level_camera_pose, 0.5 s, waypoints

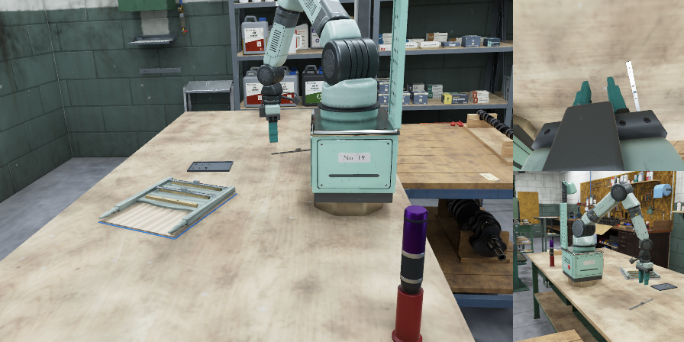R 40 438 1596, 0 100 -1, -2 1 100, 32. Camera 1284, -2 33 94, 100 5 0
R510609649500600499498501600032

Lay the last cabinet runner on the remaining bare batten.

R533619673501600500480500598030
